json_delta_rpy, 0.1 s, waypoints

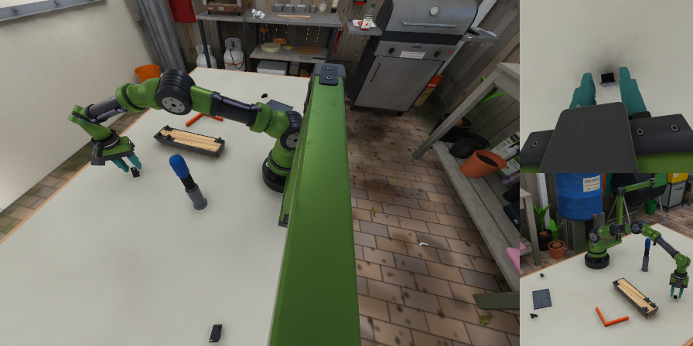R 570 118 37, 2 -3 -100, -84 -55 0, 34. Camera -3 427 540, 14 -60 -78, -97 -23 0

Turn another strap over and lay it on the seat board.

{"arm": {"position": {"x": -0.5, "y": -1.1, "z": -10.9}, "rotation": {"roll": 0.0, "pitch": -0.1, "yaw": 0.0}}}
